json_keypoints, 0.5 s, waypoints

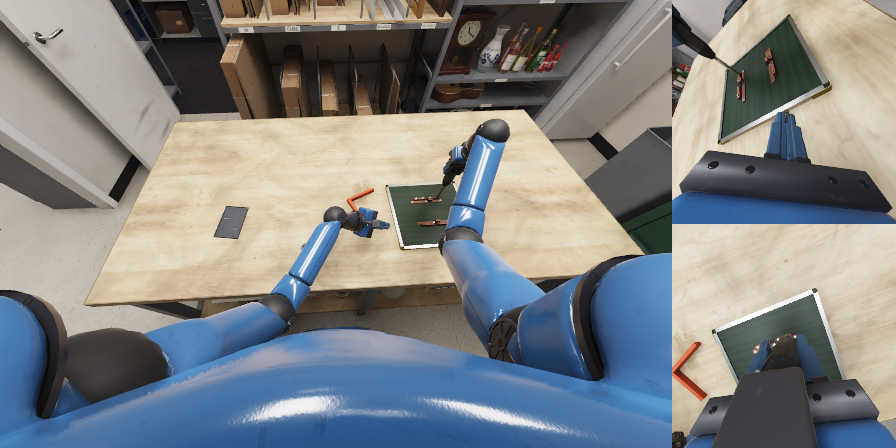R 664 -461 177, 34 -6 -94, -17 -99 0, 37. L 510 -205 66, 17 -82 -55, -72 28 -64, 2. Base. Camera 97 -3 773, 52 -3 -86, -6 -100 0
{"right": {"points": [623.6, -453.9, 289.5, 668.9, -432.7, 176.7, 659.2, -489.2, 176.8]}, "left": {"points": [489.5, -106.9, 131.8, 501.8, -202.3, 59.2, 517.5, -208.3, 73.1]}, "base": [0.0, 0.0, 0.000]}

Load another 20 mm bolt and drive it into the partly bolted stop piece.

{"right": {"points": [624.4, -453.1, 284.8, 668.5, -437.0, 171.9, 660.5, -483.5, 172.0]}, "left": {"points": [490.9, -202.3, 106.4, 485.6, -303.6, 41.5, 505.5, -304.0, 43.6]}, "base": [0.0, -0.1, 0.000]}
